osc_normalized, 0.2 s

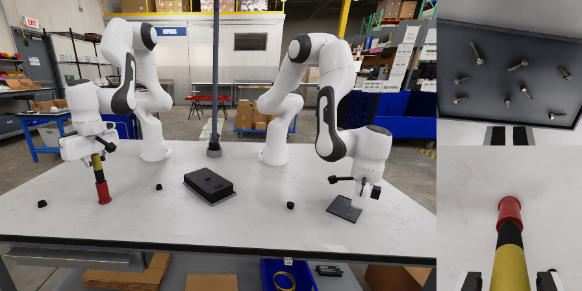R 513 -403 178, 0 0 -100, 94 -34 0, 45. L 518 569 40, 0 0 -100, -82 57 1, 6. Camera 1169 94 487, -94 -6 -34, -6 100 1

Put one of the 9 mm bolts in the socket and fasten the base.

[0.000, 0.004, -0.014, 0.000, 0.000, 0.000, -0.14, -0.001, 0.000, 0.000, 0.000, 0.000, 0.000, 0.79]
